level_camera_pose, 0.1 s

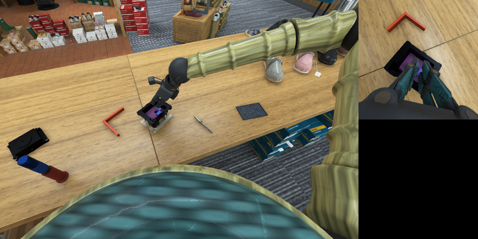R -105 518 481, -48 86 17, 33 0 95, 12. Base. Camera 658, 0 81 59, 100 0 0
R474629370452586517533500595012 B500500500

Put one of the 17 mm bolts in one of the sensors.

R486626372450585517533500594012
